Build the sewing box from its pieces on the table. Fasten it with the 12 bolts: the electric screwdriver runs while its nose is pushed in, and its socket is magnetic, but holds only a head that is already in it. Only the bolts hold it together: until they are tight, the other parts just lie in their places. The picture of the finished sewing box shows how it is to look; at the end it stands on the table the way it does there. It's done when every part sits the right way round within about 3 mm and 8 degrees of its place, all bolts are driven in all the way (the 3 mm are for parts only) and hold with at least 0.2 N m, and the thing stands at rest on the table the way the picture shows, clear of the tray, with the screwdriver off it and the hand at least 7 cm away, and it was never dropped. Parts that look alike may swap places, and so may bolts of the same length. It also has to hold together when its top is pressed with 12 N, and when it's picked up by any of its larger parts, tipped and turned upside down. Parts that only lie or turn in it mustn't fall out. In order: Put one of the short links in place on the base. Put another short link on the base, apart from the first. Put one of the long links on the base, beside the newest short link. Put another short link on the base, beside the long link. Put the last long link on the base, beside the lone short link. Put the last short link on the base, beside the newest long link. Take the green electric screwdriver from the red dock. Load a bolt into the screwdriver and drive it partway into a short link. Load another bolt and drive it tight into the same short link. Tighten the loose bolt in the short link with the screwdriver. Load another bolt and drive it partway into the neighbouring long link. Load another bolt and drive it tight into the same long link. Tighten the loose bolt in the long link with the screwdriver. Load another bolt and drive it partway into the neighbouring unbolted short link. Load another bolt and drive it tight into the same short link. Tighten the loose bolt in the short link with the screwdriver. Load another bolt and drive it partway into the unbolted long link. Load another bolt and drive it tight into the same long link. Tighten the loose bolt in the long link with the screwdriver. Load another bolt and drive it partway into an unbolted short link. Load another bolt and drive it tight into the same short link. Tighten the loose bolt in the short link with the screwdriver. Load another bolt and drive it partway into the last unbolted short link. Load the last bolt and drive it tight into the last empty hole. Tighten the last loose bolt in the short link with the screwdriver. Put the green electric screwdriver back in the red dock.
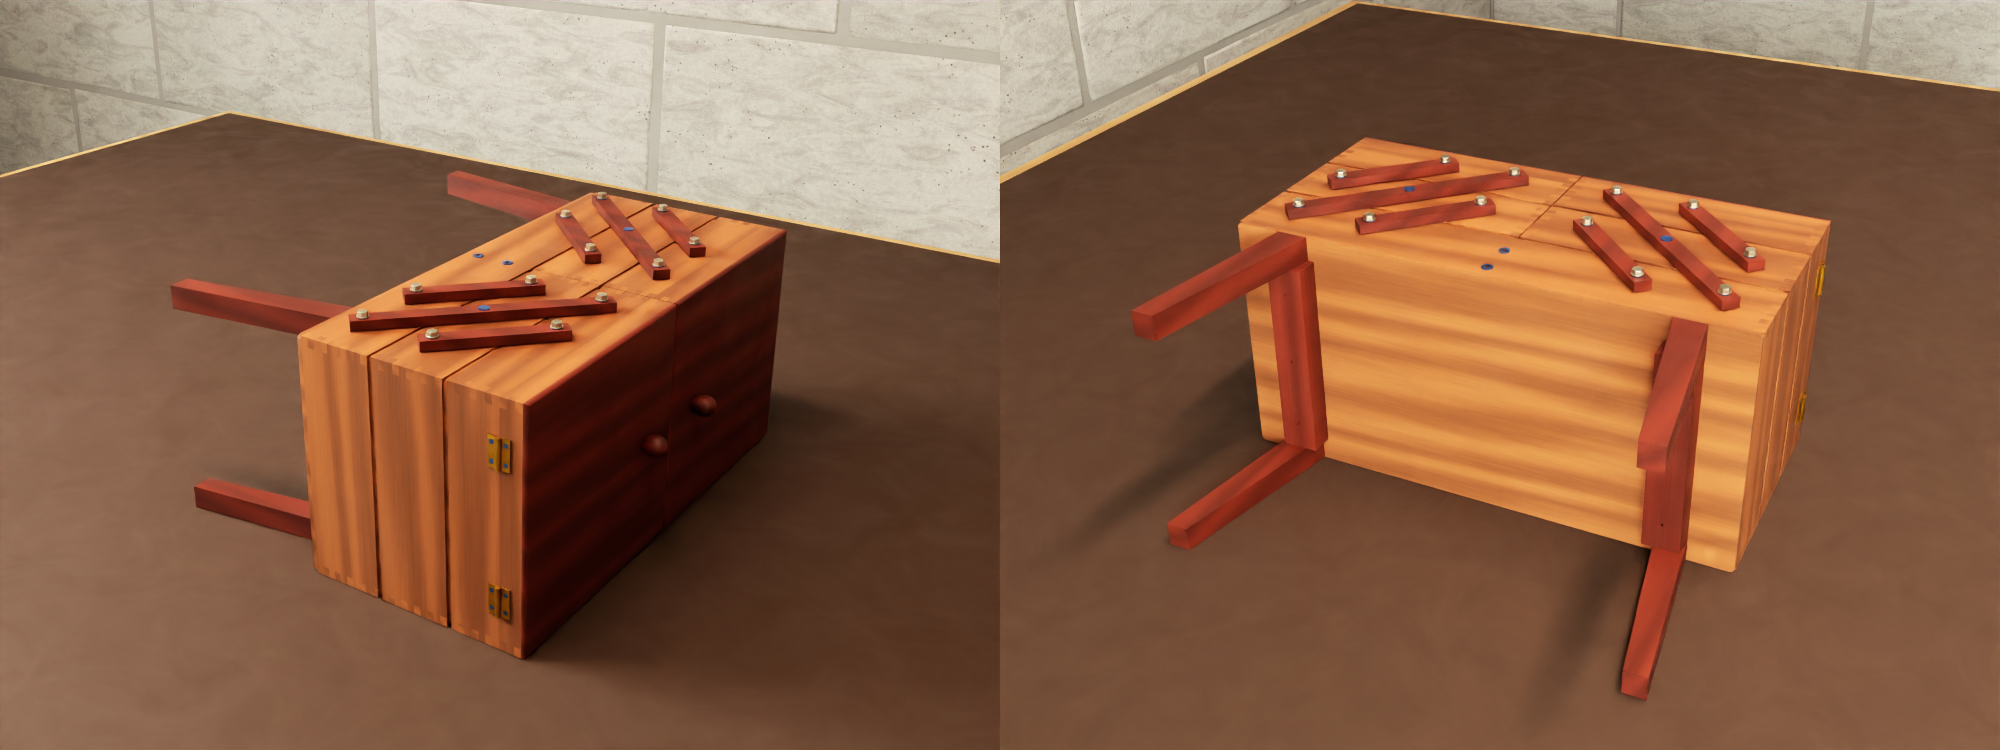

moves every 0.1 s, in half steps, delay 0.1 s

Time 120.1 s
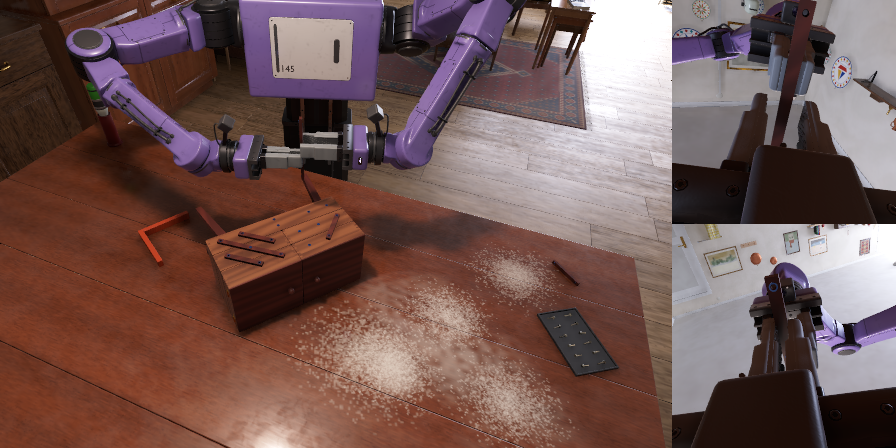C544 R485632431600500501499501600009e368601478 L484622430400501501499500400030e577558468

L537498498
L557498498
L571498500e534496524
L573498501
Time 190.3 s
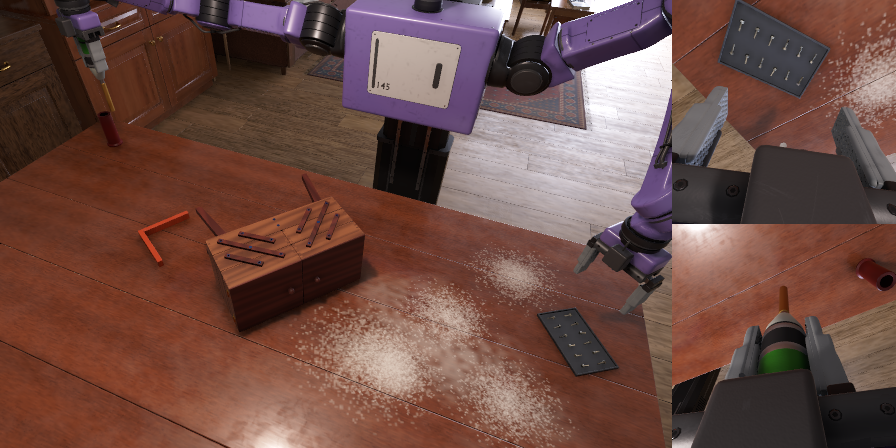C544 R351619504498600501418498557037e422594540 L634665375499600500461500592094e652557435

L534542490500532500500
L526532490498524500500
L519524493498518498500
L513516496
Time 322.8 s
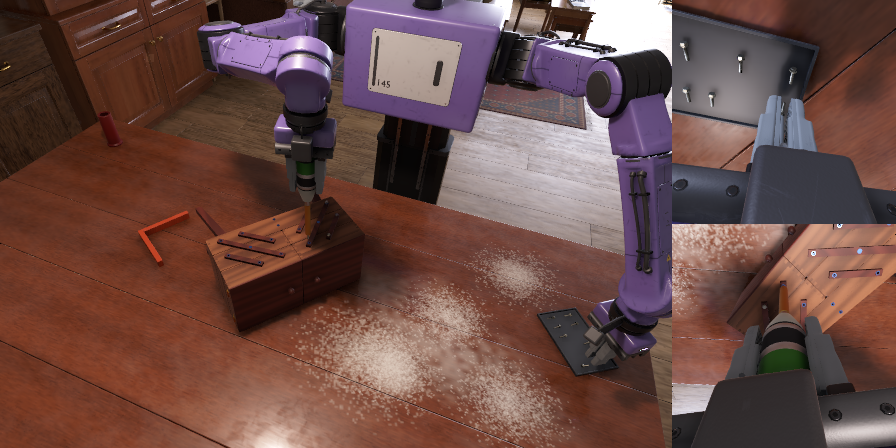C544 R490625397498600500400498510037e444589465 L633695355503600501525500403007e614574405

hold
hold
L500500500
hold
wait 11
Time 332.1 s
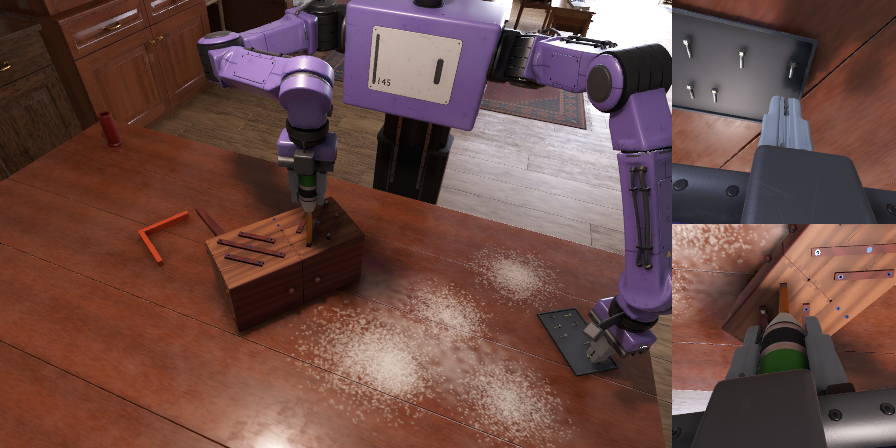C544 R490632399498600500400498510037e443595466 L633693355504600500522499402002e614573406

L498498502502500500500
R500506500 L484488507503502505500
R500508500 L467476515506506511500
L445464527509510520500
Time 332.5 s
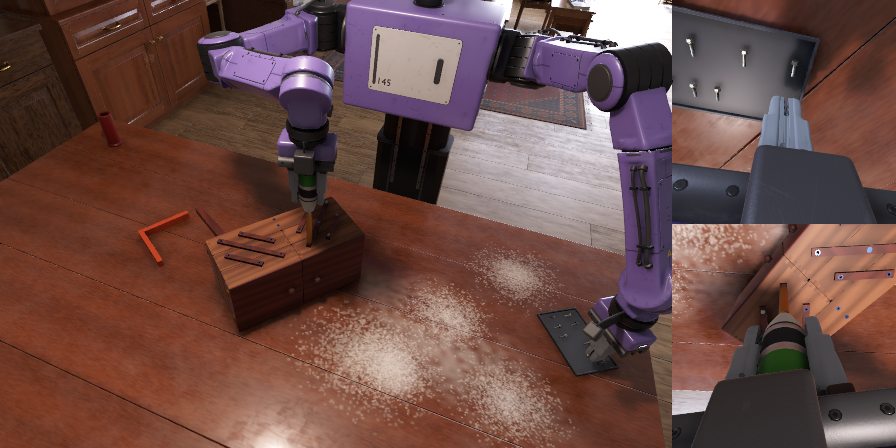C544 R490632399498600500400498510037e443595466 L632692355503600501522501402002e613572406

L424458538514514527500
L406452549516518533500
R498508500 L395448555518520538500
L386446561517520542500
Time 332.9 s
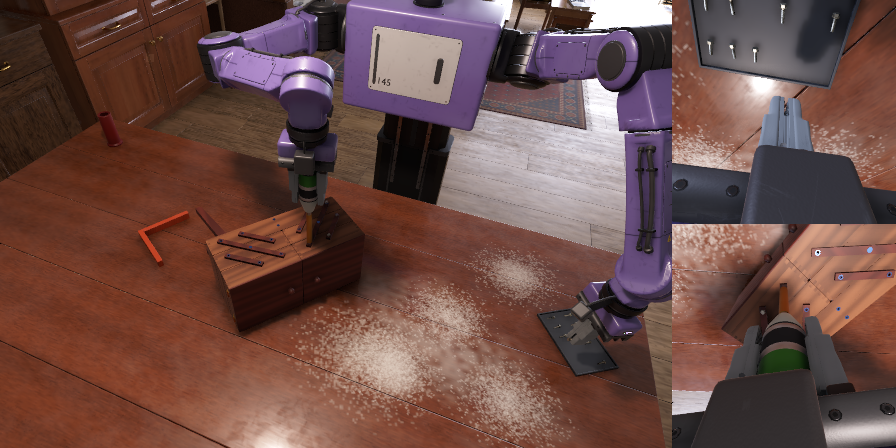C544 R490632399498600500400498510037e443595466 L620685361489599508513509401002e616566408

R500508500 L383446563517520544500
R500508500 L381446564516520546500
L383446563516520546500
L384448561514520545500
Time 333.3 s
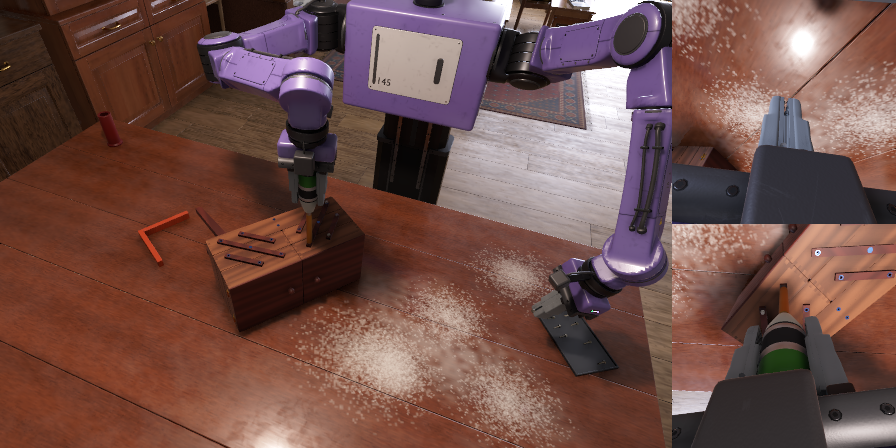C544 R490633399498600500400498510037e442595466 L599676372465592519497519402002e622559413

L384448559512520547500
L382448559512518547500
L384448559510516548500
L384446559510516548500
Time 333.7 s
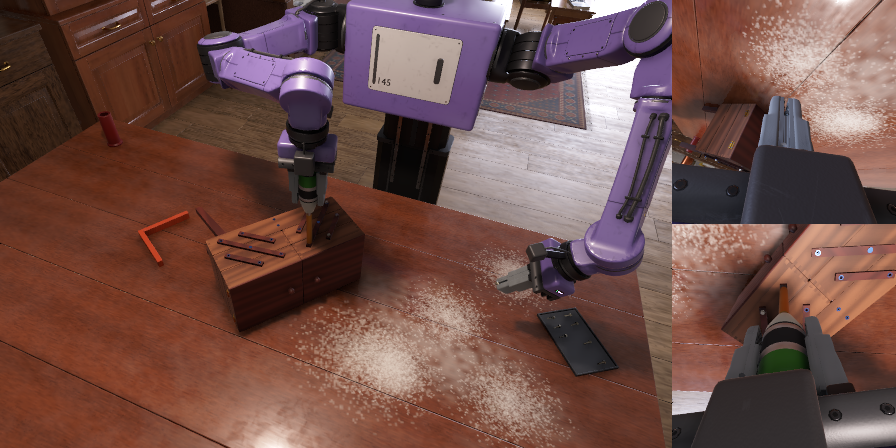C544 R490633399498600500400498510037e443595466 L583668380449581528484523404002e626558415

L386446559508516548500
L386444559508514548500
L386446559507514550500
L386446559507512550500
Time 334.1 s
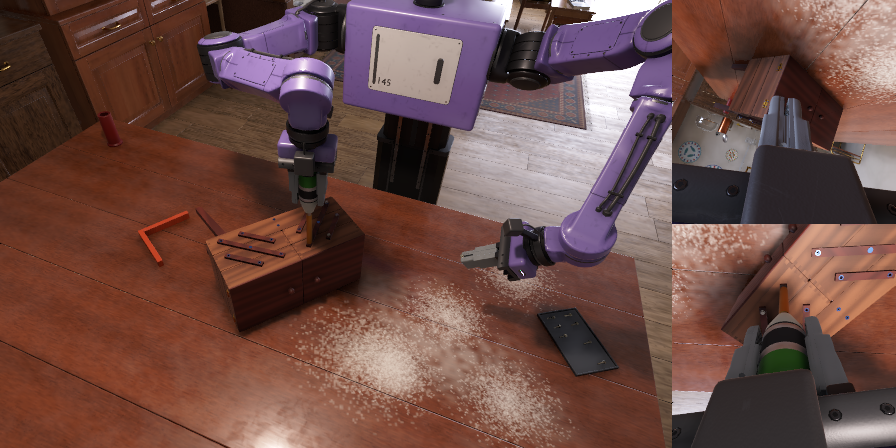C544 R490633399498600500400498510037e443595466 L562658391431562537468520407002e633561416

L388448558506510550500
L388450558506508550500
L390452558504508549500
L395454555504506549500
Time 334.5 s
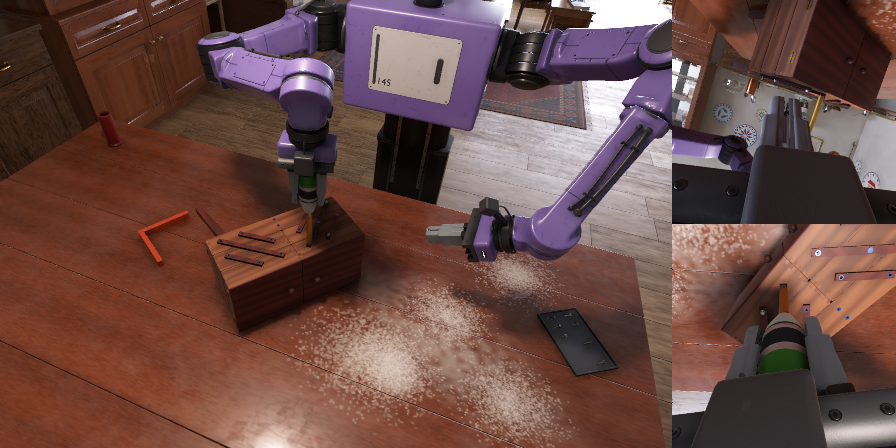C544 R490633399498600500400498510037e443595466 L544650400419541542459512410002e635568413

L406458551502506545500
L420466541503502539500
L433474535502502533500
R500506500 L449484526502500525500
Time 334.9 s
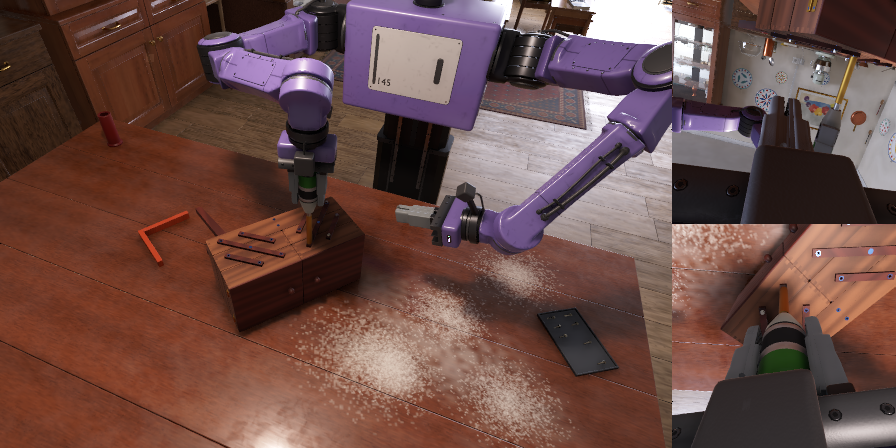C544 R490633399498600500400498509037e443595466 L532644406414524545455504411002e635574411

L464492518501500516500
L480498511500500510500
hold
hold
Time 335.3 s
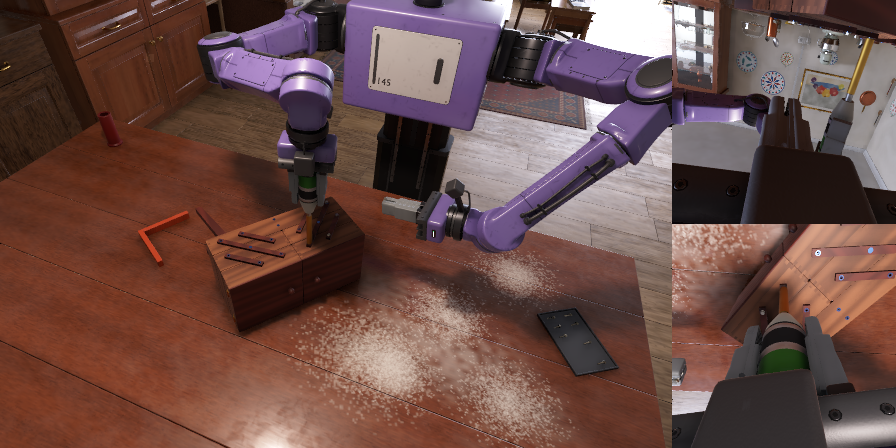C544 R490633399498600500400498510037e443595466 L526643409412515545454499411002e633579408

hold
hold
hold
hold
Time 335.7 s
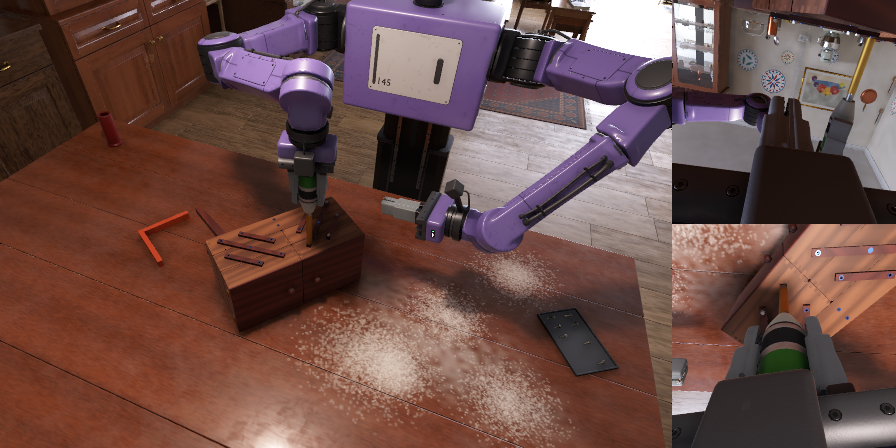C544 R490633399498600500400498510037e443595466 L526643409412515545454499411002e633580408

hold
R500504500
R500496500
R500484500
R500466502
R501450506
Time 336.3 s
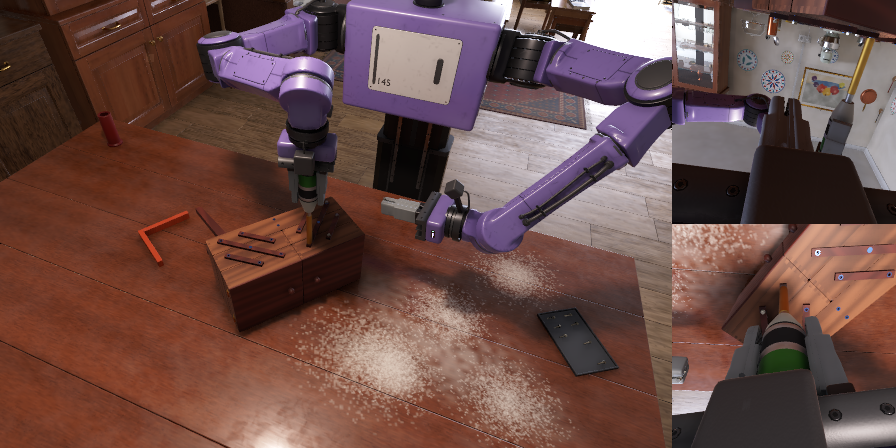C544 R490632399498600500400498510037e443594466 L526643409412515545454499411002e633580408

R507438532e490464512
R516444562
R526458594
R531474613e459474550
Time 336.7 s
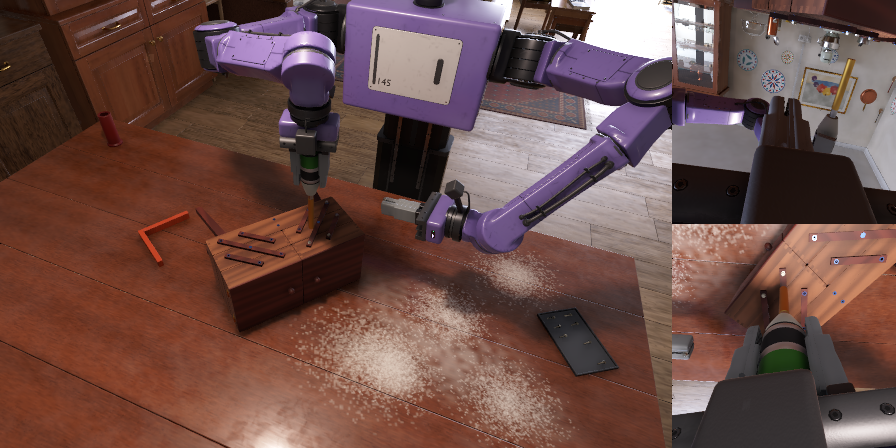C544 R492623406498600499400498510037e440588469 L526643409412515545454499411002e633580408

R532492621
R531508615
R527520598e471506538
R521530577
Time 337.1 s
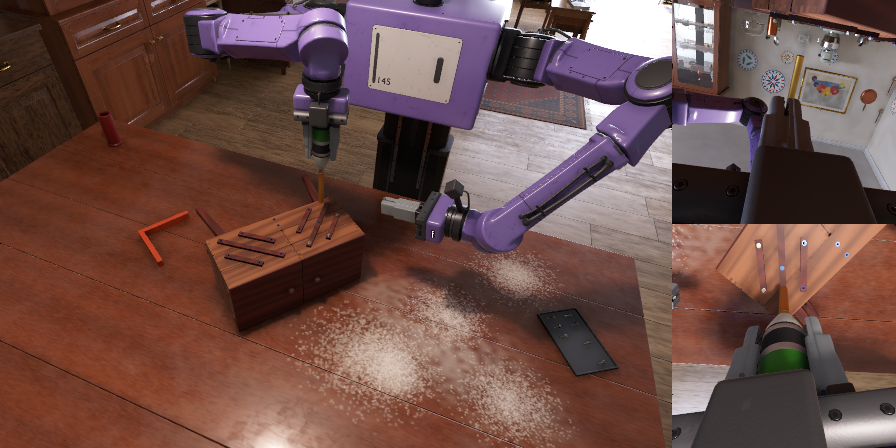C544 R496623424498600499400498510037e433586477 L526643409412515545454499411002e633579408

R513532551
R507530530
R503520515
hold
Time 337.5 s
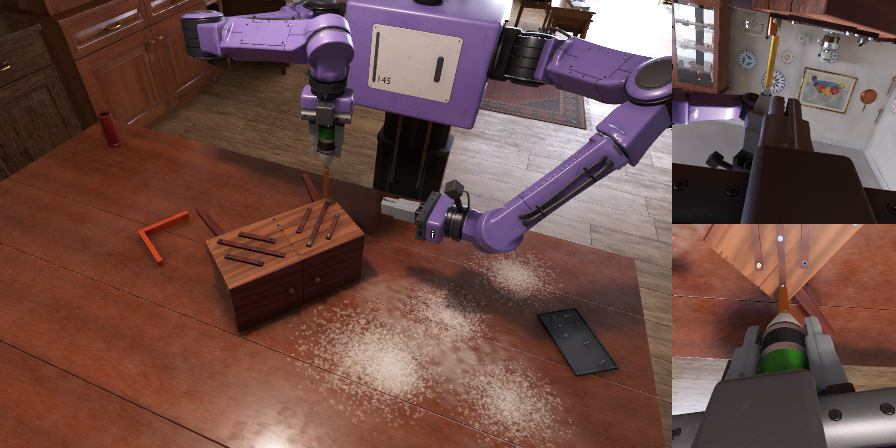C544 R498628430498600500400498510037e431589480 L526643409412515545454499411002e633579408

hold
hold
R500498500
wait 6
R500500500
R500502500
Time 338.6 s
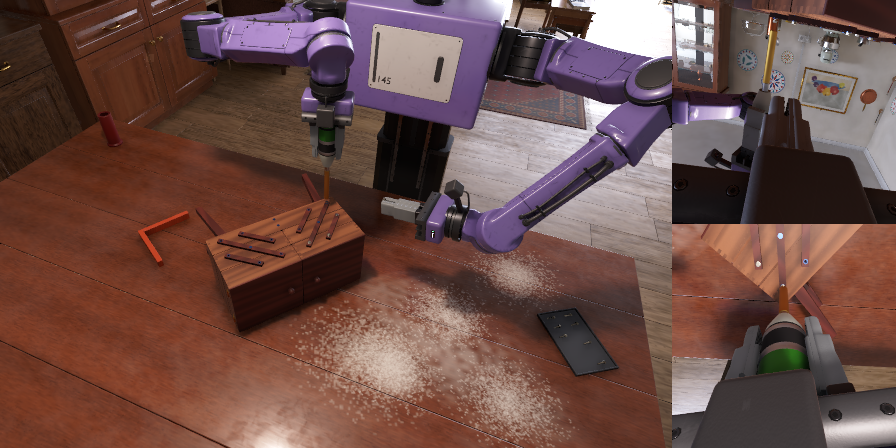C544 R498629430498600500400498510037e431589480 L526643409412515545454499411002e633579408

R500504500
R500506500
R502506500
R502506500
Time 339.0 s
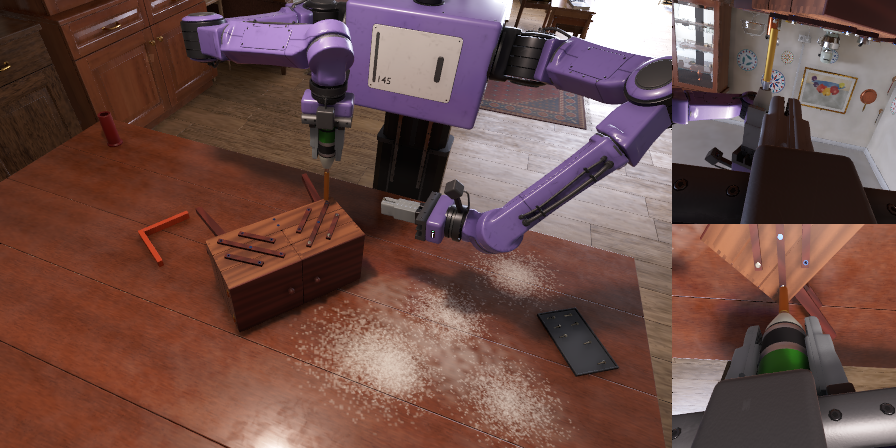C544 R498630430498600500400498510037e431590480 L526643409412515545454499411002e633579408

R502506500
R500508500
R500510500
R500510502
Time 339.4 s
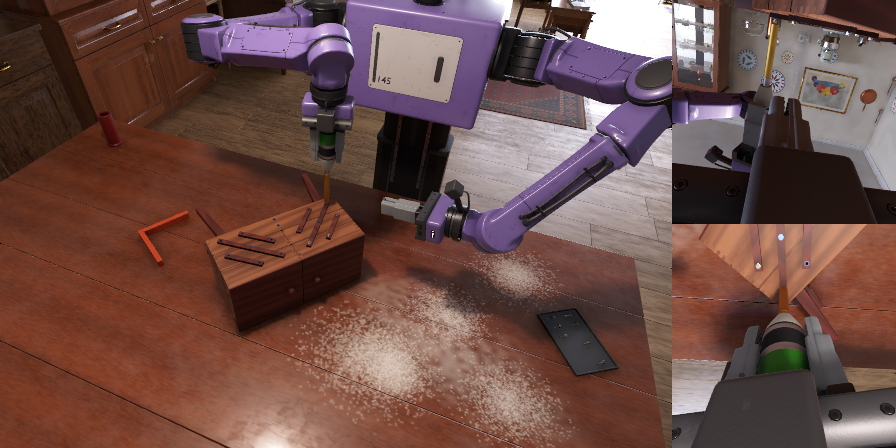C544 R498631430498600500400498510037e431591480 L526643409412515545454499411002e633579408

R500508500
R500510500
hold
hold
